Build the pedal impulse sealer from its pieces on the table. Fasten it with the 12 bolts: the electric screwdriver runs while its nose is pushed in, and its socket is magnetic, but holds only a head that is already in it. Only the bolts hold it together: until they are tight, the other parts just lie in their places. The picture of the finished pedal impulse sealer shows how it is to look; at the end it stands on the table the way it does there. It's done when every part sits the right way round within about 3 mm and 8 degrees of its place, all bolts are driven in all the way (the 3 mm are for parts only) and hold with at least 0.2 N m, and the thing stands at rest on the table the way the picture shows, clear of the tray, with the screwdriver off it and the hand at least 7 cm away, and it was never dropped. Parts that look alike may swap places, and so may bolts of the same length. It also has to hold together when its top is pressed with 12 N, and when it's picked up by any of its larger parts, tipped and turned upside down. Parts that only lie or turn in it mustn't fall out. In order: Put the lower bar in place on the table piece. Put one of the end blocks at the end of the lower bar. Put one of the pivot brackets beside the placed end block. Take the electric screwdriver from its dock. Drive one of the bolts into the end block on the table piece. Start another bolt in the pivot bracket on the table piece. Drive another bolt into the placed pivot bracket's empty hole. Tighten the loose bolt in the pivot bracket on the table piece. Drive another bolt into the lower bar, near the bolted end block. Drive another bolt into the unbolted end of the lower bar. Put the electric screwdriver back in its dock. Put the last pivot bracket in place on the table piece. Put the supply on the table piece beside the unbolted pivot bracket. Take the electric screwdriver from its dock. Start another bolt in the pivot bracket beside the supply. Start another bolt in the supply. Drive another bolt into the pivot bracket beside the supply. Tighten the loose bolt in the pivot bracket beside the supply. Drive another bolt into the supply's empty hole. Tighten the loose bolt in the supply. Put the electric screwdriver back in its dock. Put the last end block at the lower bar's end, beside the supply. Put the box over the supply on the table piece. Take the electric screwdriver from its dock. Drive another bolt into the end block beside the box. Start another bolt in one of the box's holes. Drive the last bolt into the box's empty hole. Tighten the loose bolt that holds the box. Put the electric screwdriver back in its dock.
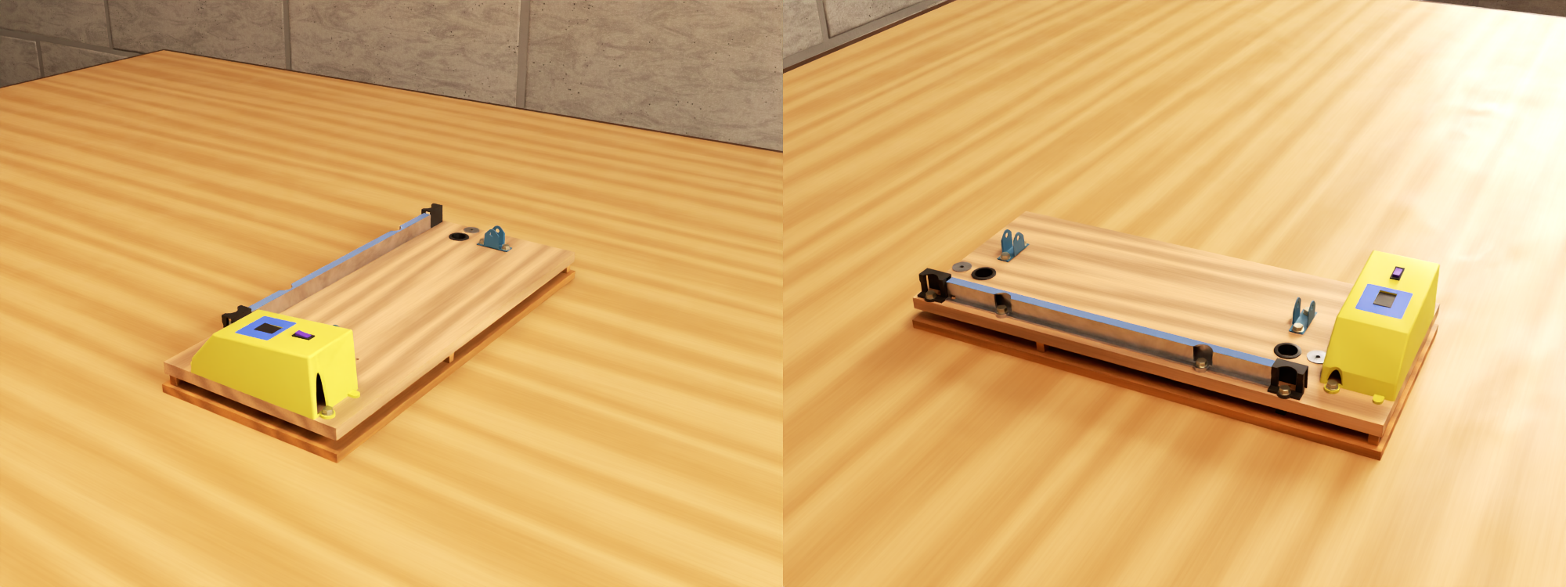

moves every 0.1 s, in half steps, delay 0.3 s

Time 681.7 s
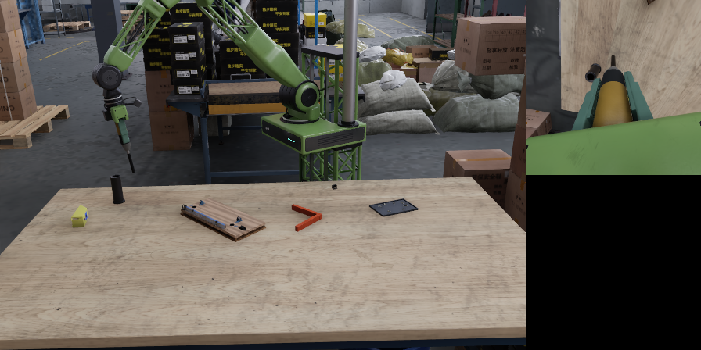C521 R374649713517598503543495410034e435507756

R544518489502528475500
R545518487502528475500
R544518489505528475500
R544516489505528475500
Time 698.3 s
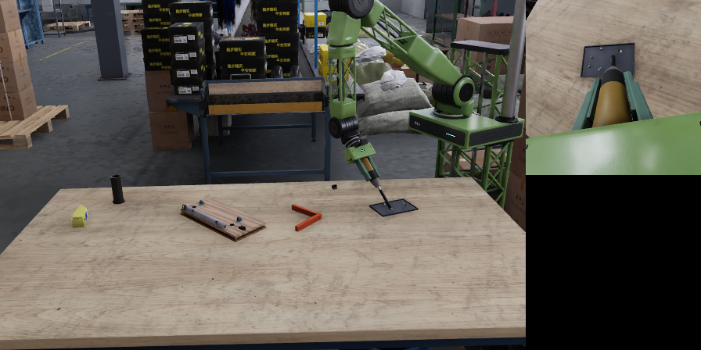C521 R601690708537569438413501450034e580530749

R509500487
R504500483
R505500486
R506500485
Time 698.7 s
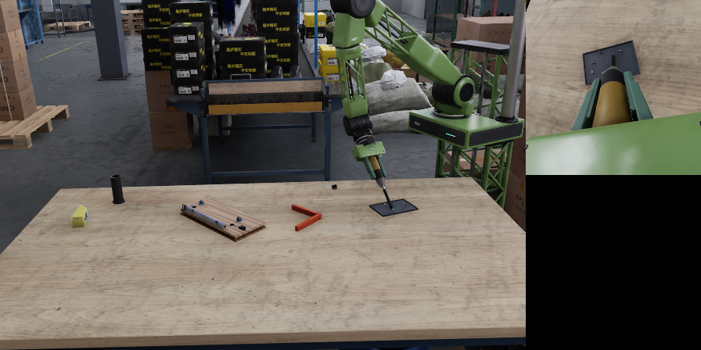C521 R606690707526569432406502466034e582530746

R506500485
hold
R501500498
hold
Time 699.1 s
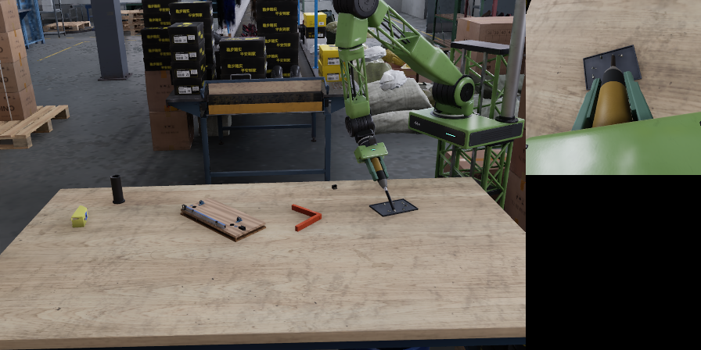C521 R607690704526569433406502466034e584530743

hold
hold
hold
hold
hold
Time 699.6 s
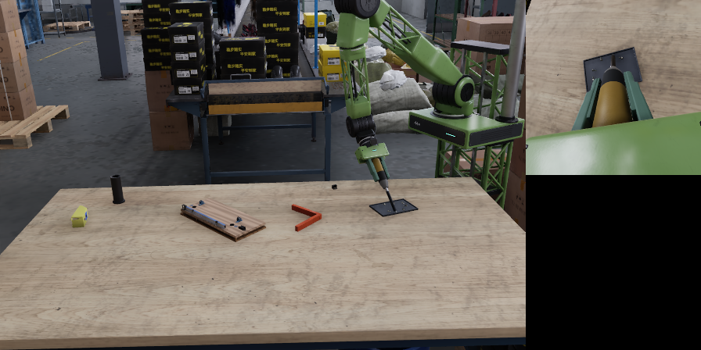C521 R607690704526569433406502466034e584530742

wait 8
R500502500505512489500
R501504503511528473500
R501504503514536466500
R502504501515536464500
R500502500511526476500
R500502500
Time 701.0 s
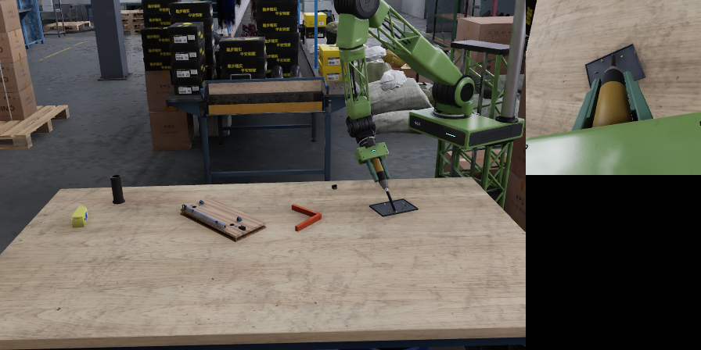C521 R607690704526568432403520483034e583531742

R500502500498486513500
R500502500491464535500
R500502500487452547500
R499502497485450550500
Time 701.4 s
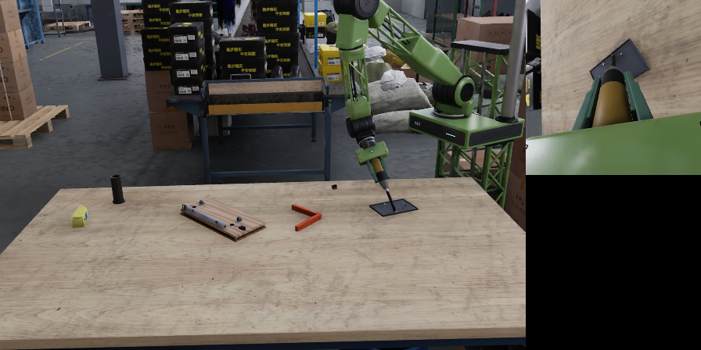C521 R608691704526568432404527490034e583531743

R498502499485450550500
R498502499485450550500
R501502498491464535500
hold
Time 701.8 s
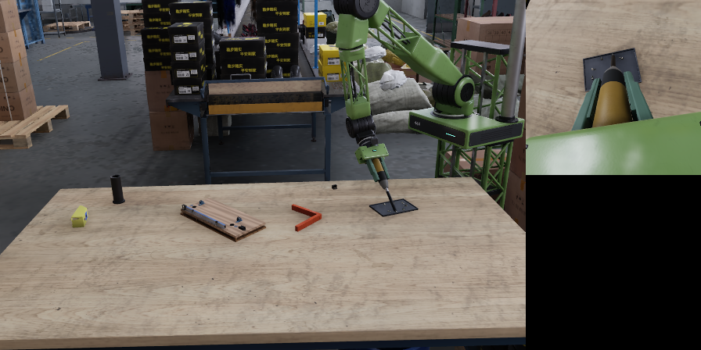C521 R607690704526569432415483450034e583531743

R501504498508512488500
R501504498515536467500
R503502499519548455500
R502502501519552450500
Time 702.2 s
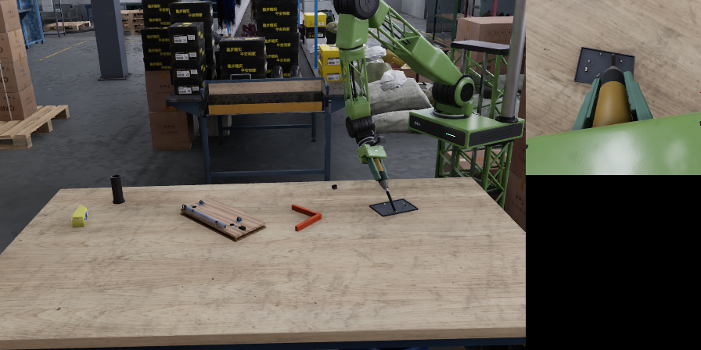C521 R607691704527569433417480447034e583531742

R501502498517544458500
R499502497512530472500
R501504498501502498500
R500506500489476524500
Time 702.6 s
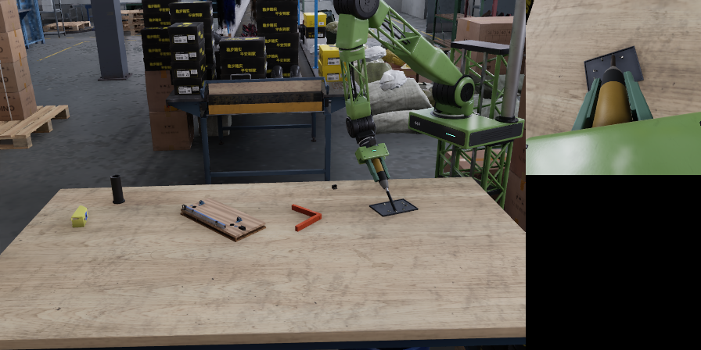C521 R607691704526568432404514477034e583531742

R499508502484464535500
R499508502482462536500
R499508502488484514500
R498510503499516480500
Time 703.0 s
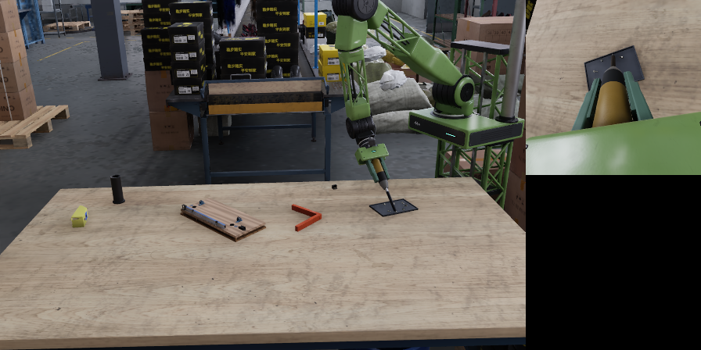C521 R607691704527567430407499463034e581533743

R498512503504532462500
R498512503505534457500
R498512503497514479500
R498510503487488513500
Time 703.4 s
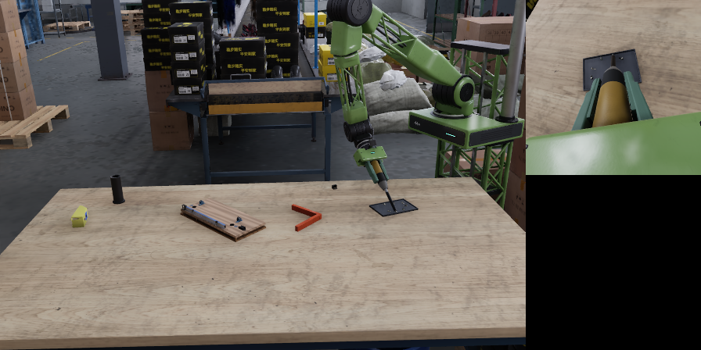C521 R607693705529560425405508470034e576538745

R499510502480478530500
R498510503481480528500
R498512503486492507500
R498512503494508484500
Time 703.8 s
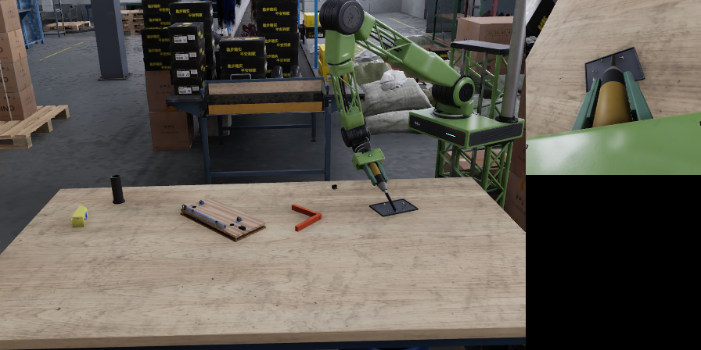C521 R606694706530554421407500464034e570545747

R499508502499512480500
R501502498
hold
hold
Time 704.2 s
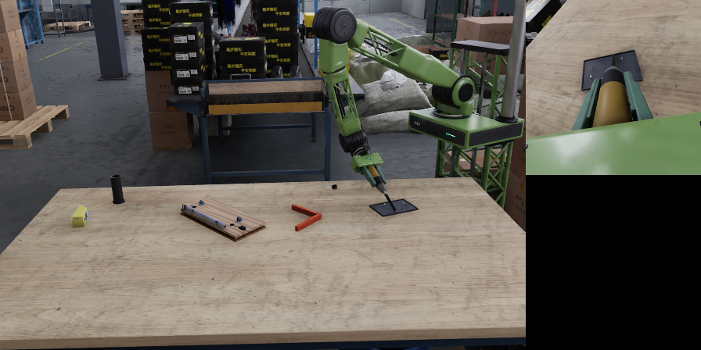C521 R606696707532547418407500464034e565553749

hold
R502498497
R501496498
R501494503
R501490503503500499500
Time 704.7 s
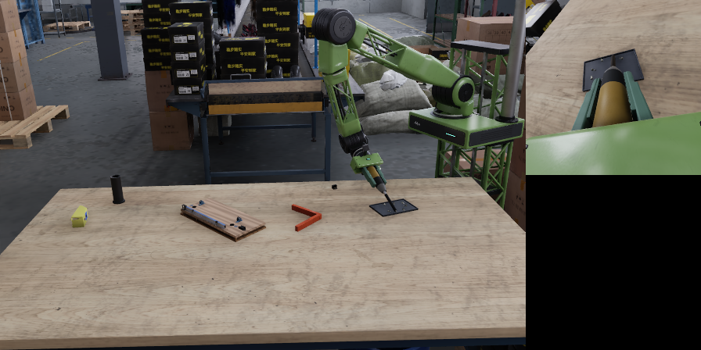C521 R606696707531547418406501465034e565552749

R501482503509500501500
R499470497515500506500
R498458489522502507500
R490454483528500509500
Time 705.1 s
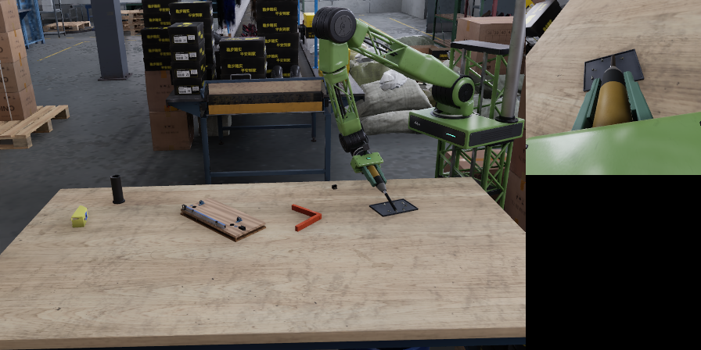C521 R606695707531549419406501465034e567548750

R479456481533500513500
R475462480533500513500
R479470478529500510500
R482478483522500507500
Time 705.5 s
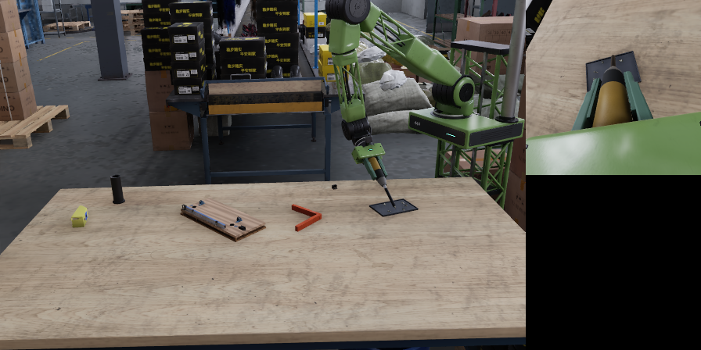C521 R604687705528565429406502465034e585526747

R486484488515500506500
R490490493509502504500
hold
R500498500
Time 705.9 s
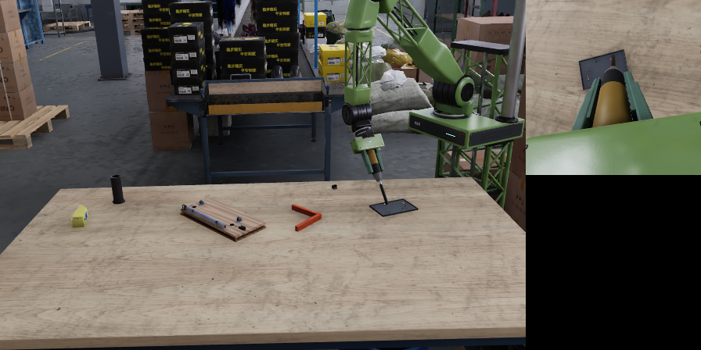C521 R600681701522579443406502465034e598514745

hold
hold
hold
hold
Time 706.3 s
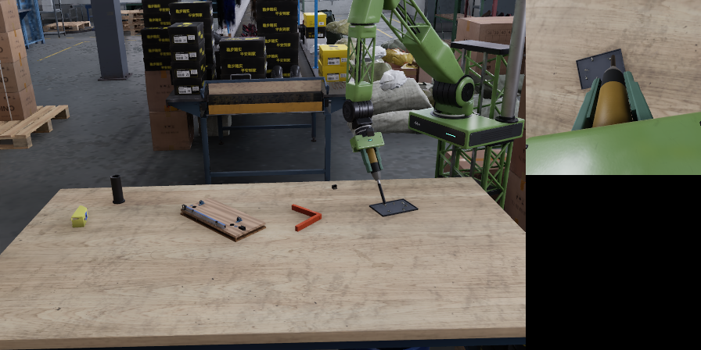C521 R599680701521581446406501466034e599513744

hold
hold
hold
hold
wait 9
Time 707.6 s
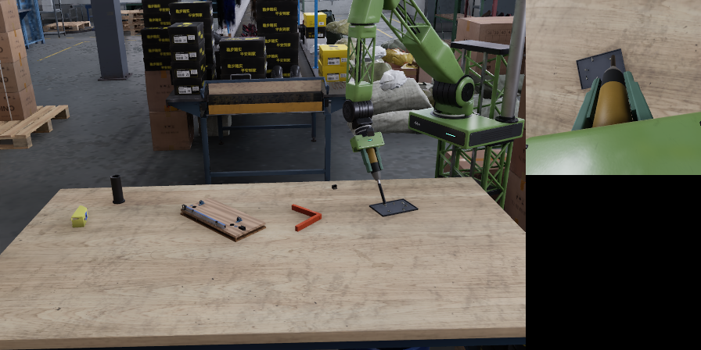C521 R599680701521581445406502466034e599513744

hold
hold
hold
hold
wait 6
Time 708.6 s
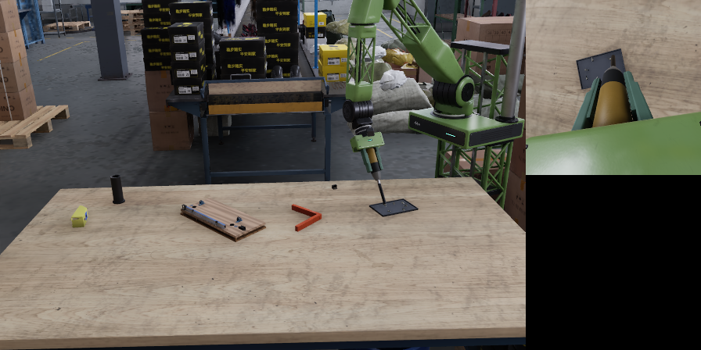C521 R599680701521581445406502466034e599513744

hold
hold
hold
hold
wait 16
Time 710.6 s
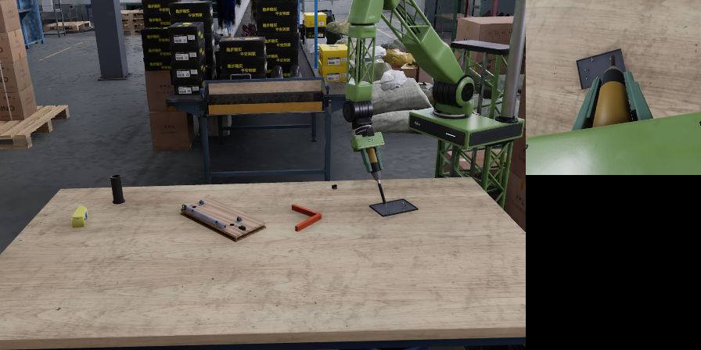C521 R599680701521581445406502466034e599513744

R496492499
R487482501
R469476503503504499500
R443476505506508499500
R422480505511514498500
R406484506516520498500
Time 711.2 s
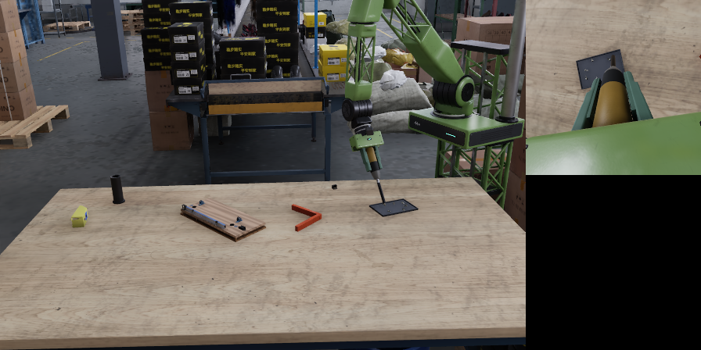C521 R597678701521581446406502466034e600511747

R403486507517524500500
R407486509519524501500
R412486508517524500500
R418488507517522500500
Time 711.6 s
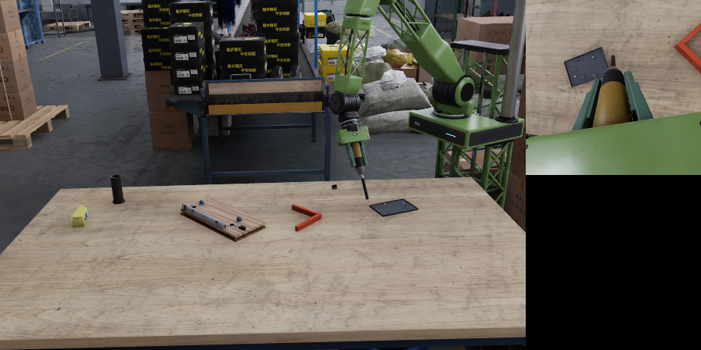C521 R579674702516586452403506478034e599509752

R421488506517522500500
R422486505516522498500
R421486506516520498500
R421488506517520500500
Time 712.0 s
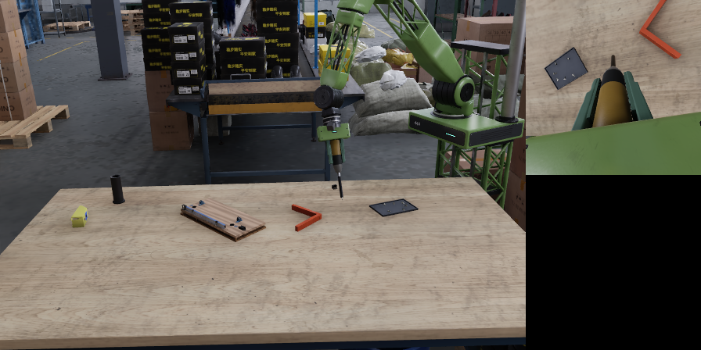C521 R558672705508593463400508499034e598509754

R421488506517522500500
R415488507517522500500
R408488510517524500500
R406486511518524498500
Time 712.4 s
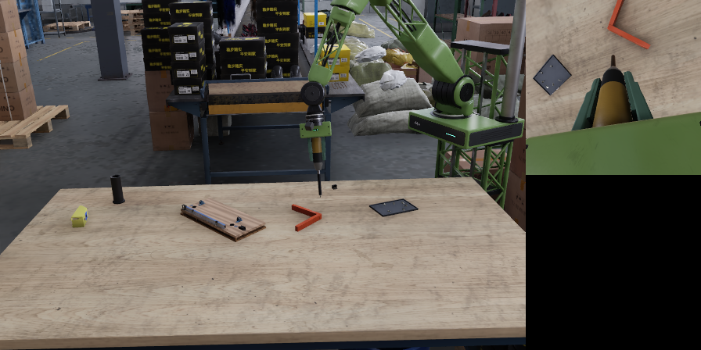C521 R543669706505596473401509513034e595512754

R404486510520524499500
R408490507520524499500
R416490506517522500500
R426488505514518500500
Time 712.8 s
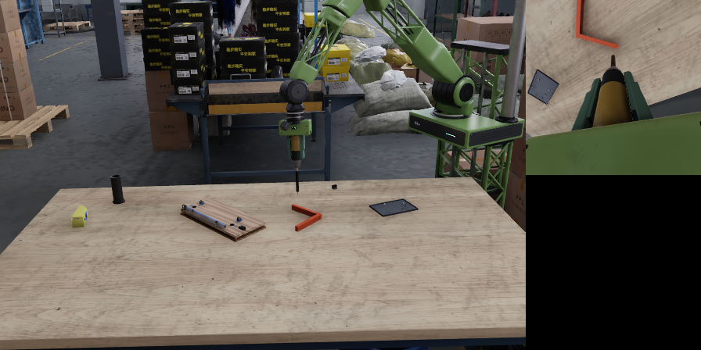C521 R522666709502599486406507532034e588519754

R439488504509512501500
R453492502504508501500
R464494502503504499500
R477498501503502499500
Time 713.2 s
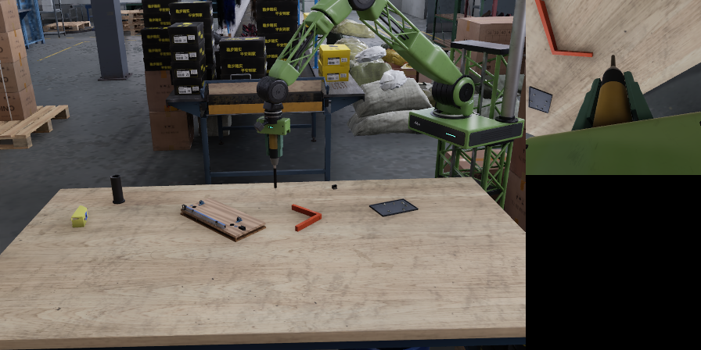C521 R503664710501600499412502548034e581527752

hold
hold
hold
hold
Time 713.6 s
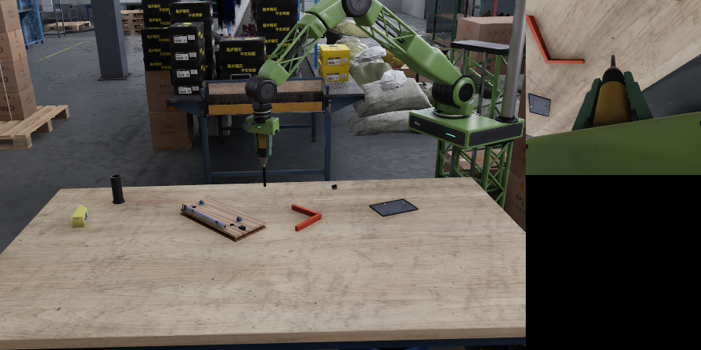C521 R497663711502600501413501550034e579530752

hold
R500498500 B504498502
B513494508
B525488515
B536482522
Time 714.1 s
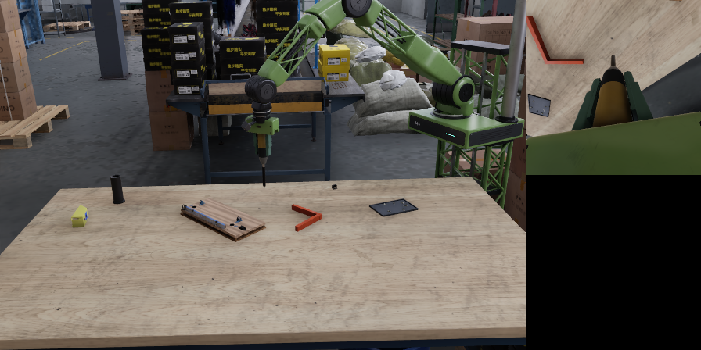C521 R497663710501600501413501549034e578530752

B544477527
B550473531
B553471533
B552469532
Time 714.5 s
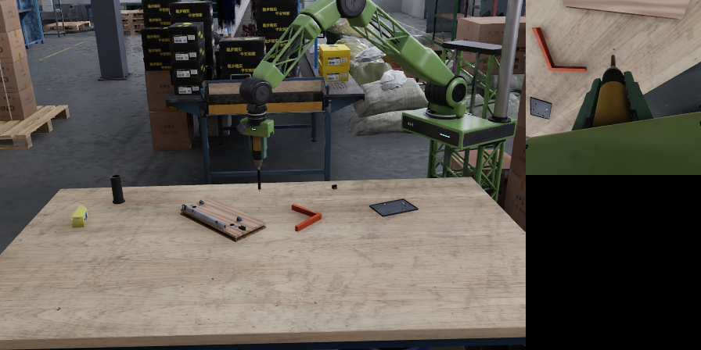C521 R490663699501600501411501545034e567530743

R500498500 B547469530
B540473527
B532478522
B522484515
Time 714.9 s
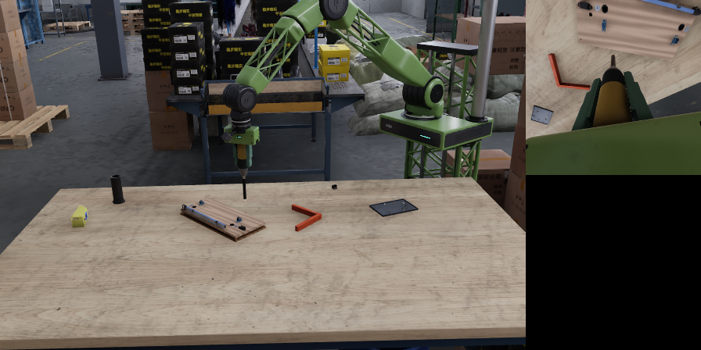C521 R475663677501600501406501535034e549530731

B511492507
hold
hold
hold
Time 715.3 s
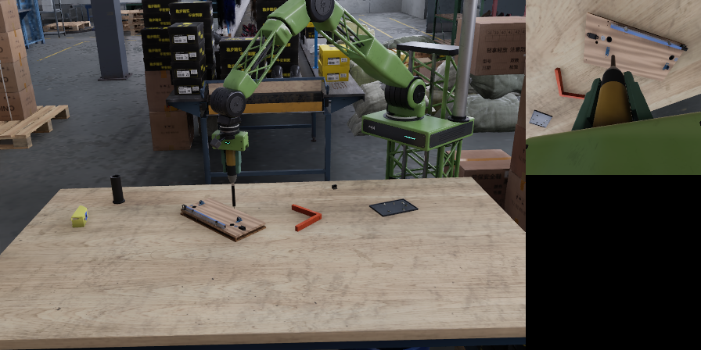C521 R470664668501600501405501530034e541530725

hold
hold
hold
hold
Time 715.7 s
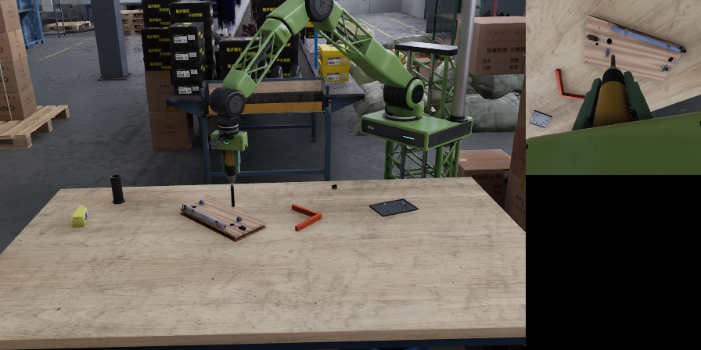C521 R470663668501600501405501530034e541530725

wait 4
R500502500
R501514498
R501524498
R500524500
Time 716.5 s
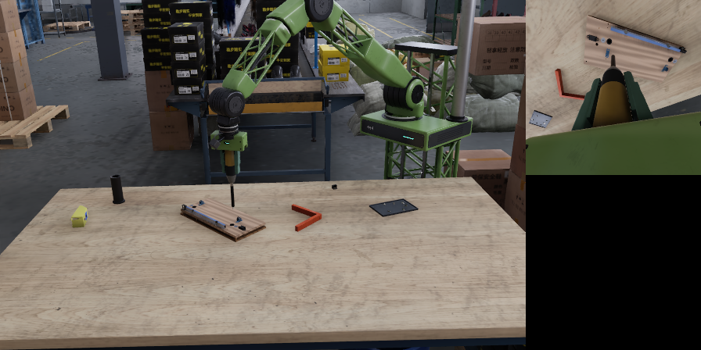C521 R470664668501600501405501530034e541530725

R498518499
R498510499
R500502500
hold
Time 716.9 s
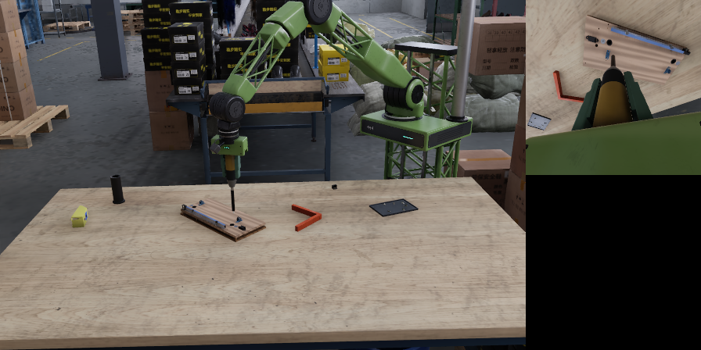C521 R470669667501600501405501530034e539533724

hold
hold
hold
hold
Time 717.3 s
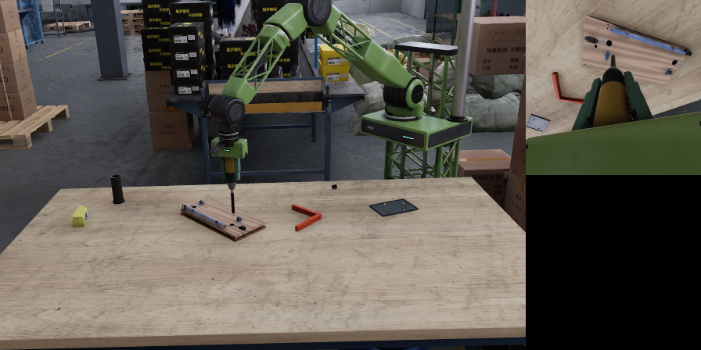C521 R470669667501600501405501530034e539533724

hold
hold
hold
hold
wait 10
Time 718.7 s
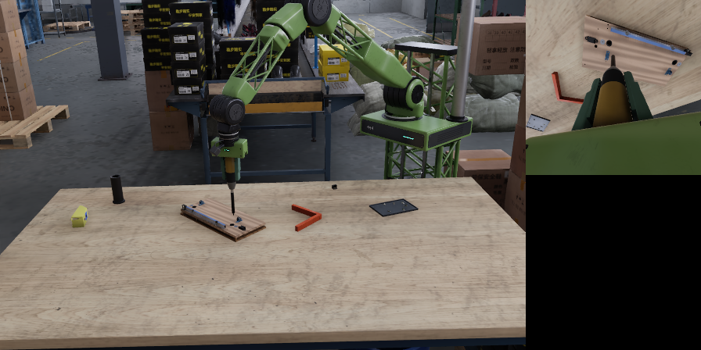C521 R470669667501600501405501530034e539533724

hold
hold
hold
hold
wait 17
